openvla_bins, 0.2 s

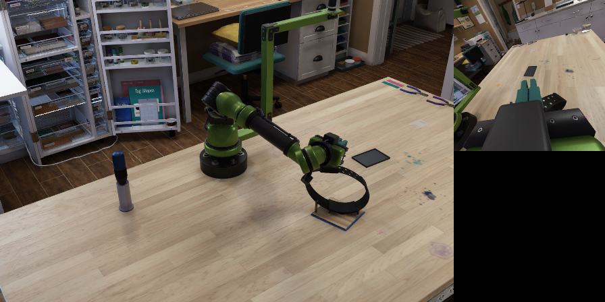R 322 -19 1459, 56 -18 81, 79 40 -46, 6. Camera 1757, -3 -86 -52

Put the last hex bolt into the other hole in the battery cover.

120 138 123 128 128 107 0
